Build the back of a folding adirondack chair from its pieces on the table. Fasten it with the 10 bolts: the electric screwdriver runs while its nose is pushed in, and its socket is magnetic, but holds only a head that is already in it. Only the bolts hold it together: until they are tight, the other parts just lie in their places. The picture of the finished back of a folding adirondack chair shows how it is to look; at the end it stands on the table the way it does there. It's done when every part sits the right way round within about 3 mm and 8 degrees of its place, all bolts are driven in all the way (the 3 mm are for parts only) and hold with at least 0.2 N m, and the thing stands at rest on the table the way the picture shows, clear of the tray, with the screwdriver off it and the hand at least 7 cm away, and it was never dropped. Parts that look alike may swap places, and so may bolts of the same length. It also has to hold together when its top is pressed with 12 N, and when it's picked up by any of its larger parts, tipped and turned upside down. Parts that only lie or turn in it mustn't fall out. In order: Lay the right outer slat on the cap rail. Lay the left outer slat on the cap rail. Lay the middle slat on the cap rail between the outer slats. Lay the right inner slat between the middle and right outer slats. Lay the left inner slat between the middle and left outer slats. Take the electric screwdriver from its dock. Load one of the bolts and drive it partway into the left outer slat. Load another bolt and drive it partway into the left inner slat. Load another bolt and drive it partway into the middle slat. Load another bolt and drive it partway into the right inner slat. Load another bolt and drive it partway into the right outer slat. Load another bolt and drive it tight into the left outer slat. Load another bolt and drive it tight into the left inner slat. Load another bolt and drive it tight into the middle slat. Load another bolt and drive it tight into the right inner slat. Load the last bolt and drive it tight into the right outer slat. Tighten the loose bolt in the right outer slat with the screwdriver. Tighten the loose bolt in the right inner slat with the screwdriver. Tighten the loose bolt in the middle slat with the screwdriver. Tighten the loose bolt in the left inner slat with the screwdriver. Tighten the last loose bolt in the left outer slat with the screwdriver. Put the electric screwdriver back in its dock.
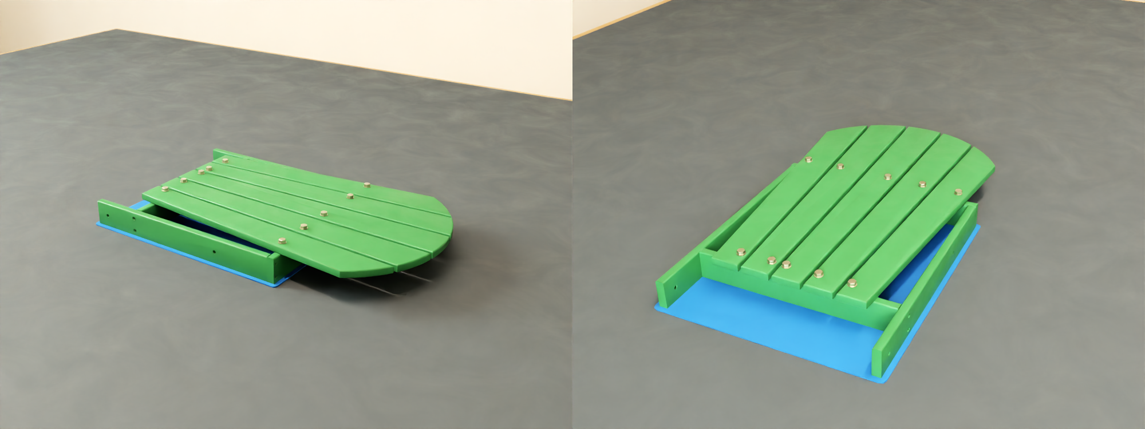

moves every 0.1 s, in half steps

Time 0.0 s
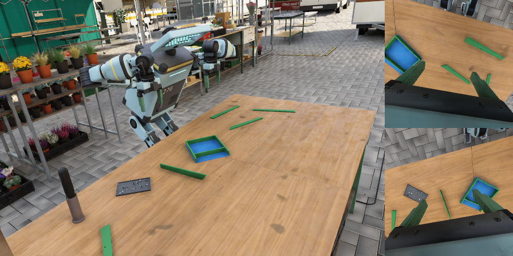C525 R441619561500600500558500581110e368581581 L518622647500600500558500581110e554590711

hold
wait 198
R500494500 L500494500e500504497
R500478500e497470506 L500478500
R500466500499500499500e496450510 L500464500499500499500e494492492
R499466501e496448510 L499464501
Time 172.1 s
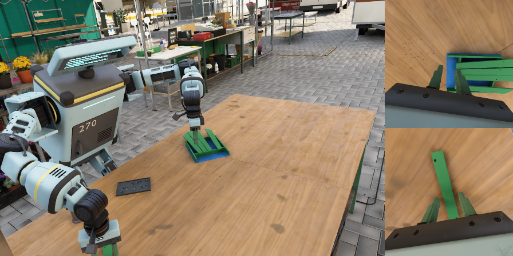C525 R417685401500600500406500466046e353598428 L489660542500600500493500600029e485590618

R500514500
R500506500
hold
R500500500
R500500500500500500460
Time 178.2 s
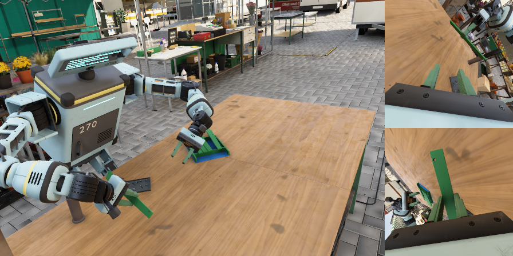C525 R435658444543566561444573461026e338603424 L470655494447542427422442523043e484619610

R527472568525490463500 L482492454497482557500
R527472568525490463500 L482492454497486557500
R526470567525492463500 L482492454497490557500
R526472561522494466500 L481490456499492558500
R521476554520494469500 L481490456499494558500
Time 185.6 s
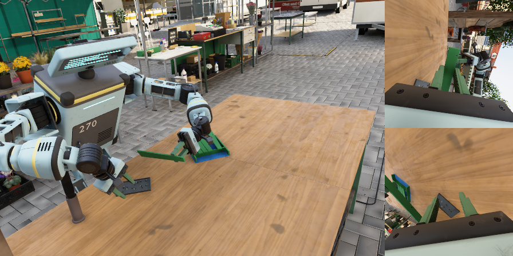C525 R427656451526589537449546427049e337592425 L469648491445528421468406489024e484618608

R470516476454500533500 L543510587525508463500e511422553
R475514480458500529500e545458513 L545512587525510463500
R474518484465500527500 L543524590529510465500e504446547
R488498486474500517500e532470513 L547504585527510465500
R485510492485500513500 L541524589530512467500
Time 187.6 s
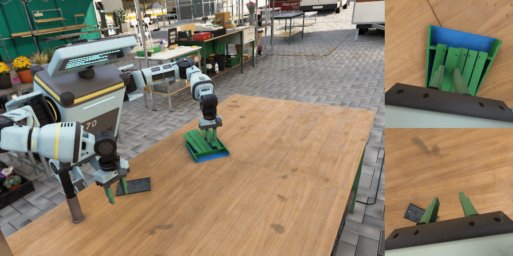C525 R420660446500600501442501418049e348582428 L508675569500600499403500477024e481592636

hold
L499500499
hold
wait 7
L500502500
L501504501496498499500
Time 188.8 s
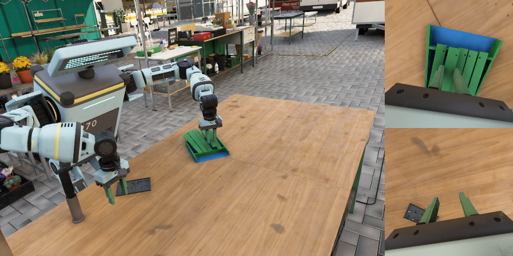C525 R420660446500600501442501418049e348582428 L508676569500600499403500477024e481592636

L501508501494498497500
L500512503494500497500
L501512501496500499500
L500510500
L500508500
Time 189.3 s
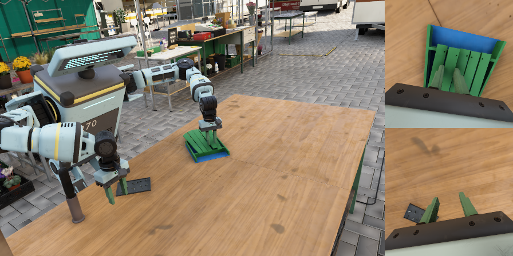C525 R420660446500600501442501418049e348582428 L509679569501600495403500476024e481594638

L500508500
hold
L500502500
L500500500499500499515
L500500500499500499505
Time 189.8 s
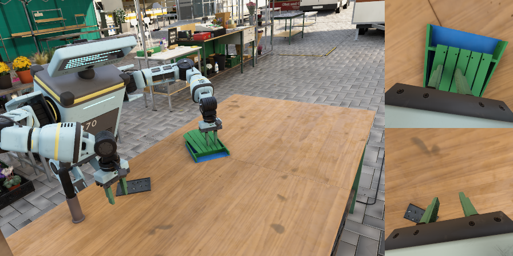C525 R420660446500600501442501418049e348582428 L509679569502600495403500476037e481594638

hold
hold
hold
hold
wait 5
L500498500
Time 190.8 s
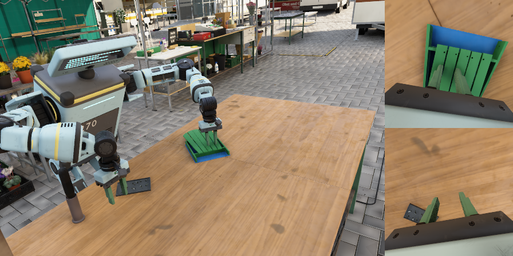C525 R420660446500600501442501418049e348582428 L509679569502600494403500476029e481594638

L499494501
L500488500
L500484500
L500478500
L500474500
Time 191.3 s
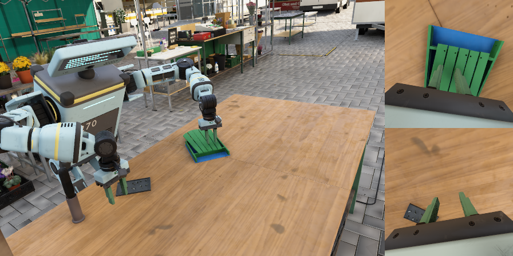C525 R420660446500600501442501418049e348582428 L509676569502600494403500476029e480593639

L500472500
L500476500
L500484500
L501490499
hold
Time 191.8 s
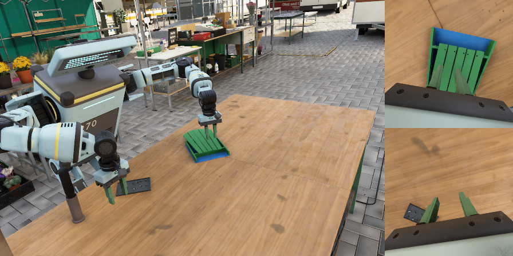C525 R420660446500600501442501418049e348582428 L509670569502600494403500476029e480591640

L500498500
hold
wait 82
R497500497 L497498497500500500527
R491500489 L492494490501498501500
R482500475 L483488480501496501500
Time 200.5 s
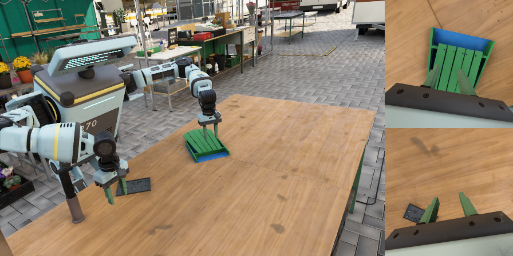C525 R419660445500600501442501418049e347582428 L508670569502600494403500476043e480591640

R471500455 L469478466500494500500e505482480
R460500440 L455470454500492500500
R457502437 L445464445501492501500
R459506444 L440464441501490501500
R472500459 L440458438500488500500e508470453
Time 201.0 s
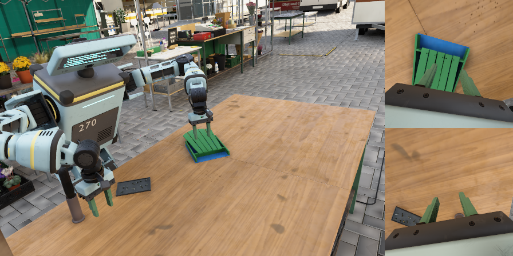C525 R409660430500600501442501418049e335584425 L496661556501600496405500469056e482586632

R483498477499500501500 L439460439500488503500
L439460439500490503500
R500500497 L440462441501490501500e501470442
Re500502500 L440460438501490501500
L440458438501490501500
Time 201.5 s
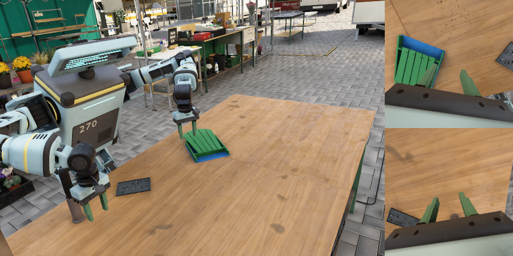C525 R407661427499600500442500418049e333585425 L479651539501600497409499459056e483578616

L440454435500490500500
L440464438501488501500
L440460438501488501500
L440460438500490500500
L442460439500490500500e474468433
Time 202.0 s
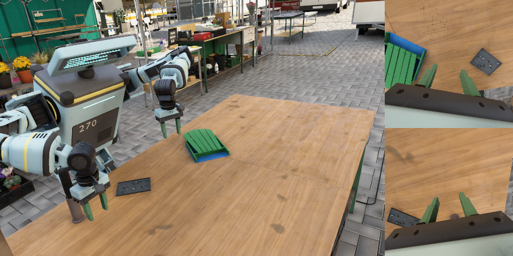C525 R407660427499600500442500418049e333584425 L463639522501600498414500449056e480570597

Re499498501 L439460439501490501500
L439458439501490501500
L442456439499488501500
L442458439499488501500
L440460438501490501500e458472433
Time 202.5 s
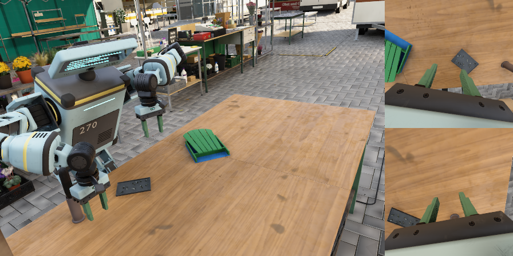C525 R407660427500600500442500418049e333584425 L446628506500600499420499441056e470563579

Re499502499 L437460438501490501500
L437460438500490500500
L439464439500490500500
L442460439500490500500
L448466447501490501500
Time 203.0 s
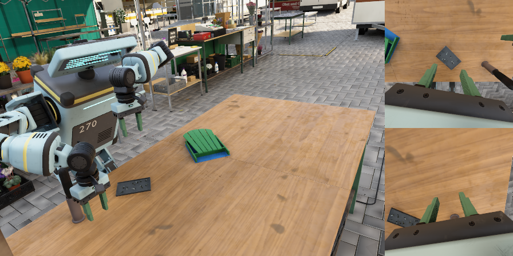C525 R407660427499600500442500418049e333585425 L430617489500600500426500433056e456558561

L458472457500492500500
L472480472500494500500
L484488485
hold
hold
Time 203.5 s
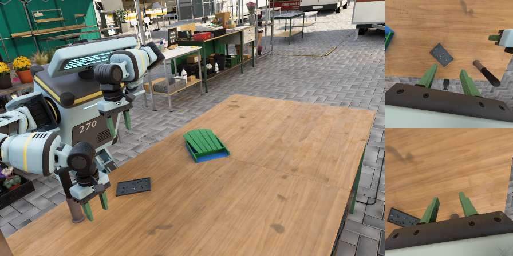C525 R407660427500600500442500418049e333584425 L423612482500600501429500430056e449557554

hold
hold
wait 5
B499497500
B496492500
L497500497 B493487500
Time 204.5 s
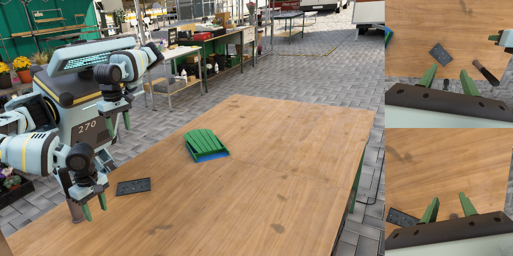C525 R405660426499600500442500418049e332584425 L421613481499600500429500430056e447557554

R496500499 B491481500
B489476500
B486473501
B485470501
B484467501
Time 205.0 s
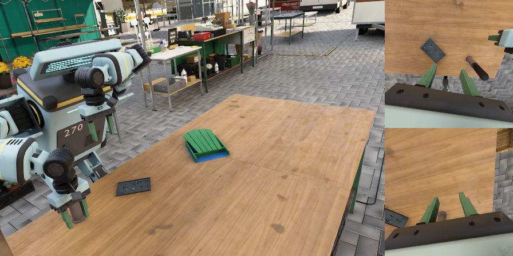C525 R391660419499600500442500418049e319585418 L407612474500600500429500430056e434557547

B483464500
B482464500
B482464500
B483465501
B484467501
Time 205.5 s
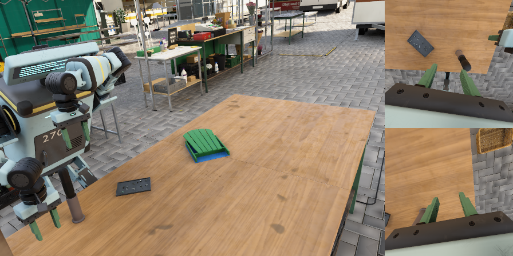C525 R372660408500600500442500418049e300585407 L388612463500600500429500430056e415557537

B485469500
B486473500
B488477500
B491481501
B493486500
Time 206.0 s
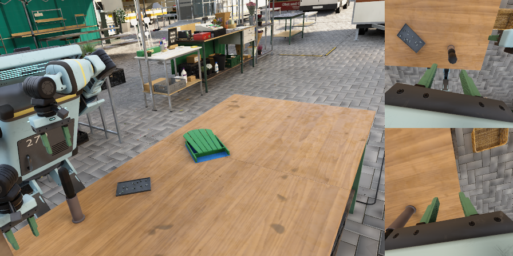C525 R359660402500600500443500418049e286585400 L375612456500600500429500429056e401557529

B496492500
hold
hold
hold
hold
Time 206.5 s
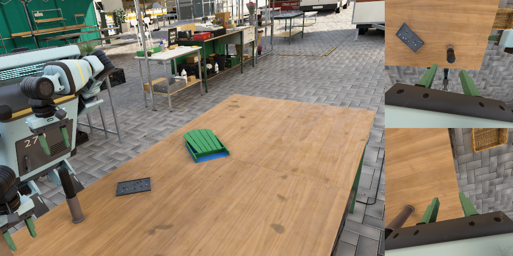C525 R359660401499600500443500418049e284585399 L374612456500600500429500429056e399557528

hold
hold
hold
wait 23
L500502500
L500508500
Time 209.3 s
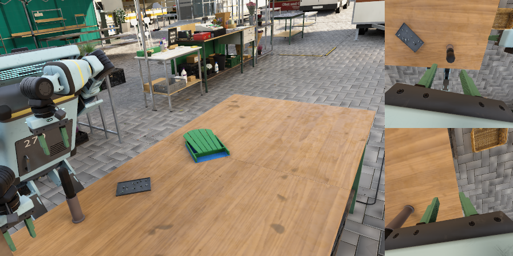C525 R358660401500600500443500418049e284585399 L374613456500600500429500430056e399557528

L500518500
L499536499
L499550499
L499550499500502500500
L500540500
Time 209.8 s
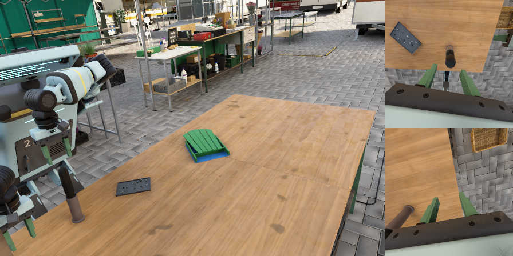C525 R358660401500600500443500418049e284585399 L373623456500600500429500430056e401561527

L500528500
L500514500
L500506500
hold
hold
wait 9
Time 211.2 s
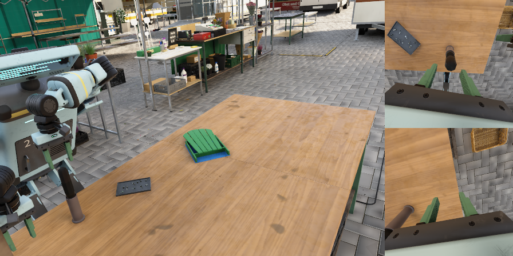C525 R358660401500600500443500418049e284585399 L373626456500600500428500430056e402563527

L499502499500504500500
L498506496500512500500
L498516496500522500500
L497526494500530500500
L497538494500524500500
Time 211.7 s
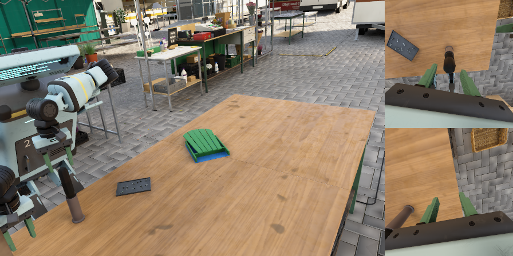C525 R358660401500600500443500418049e284585399 L373631455500600500417500444056e402566525

L498548496499514499500
L501556499499506499500
L500558500500502500500
L500554500
L500546500
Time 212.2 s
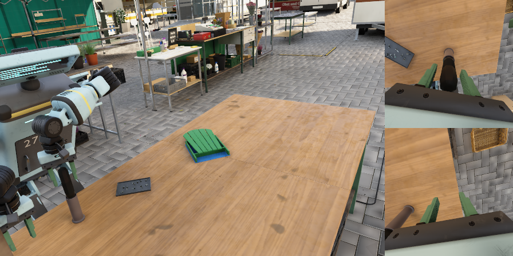C525 R358660401500600500443500418049e284585399 L373645454500600500415500447056e404573523

L497532500
L500518500
L500508500
hold
hold
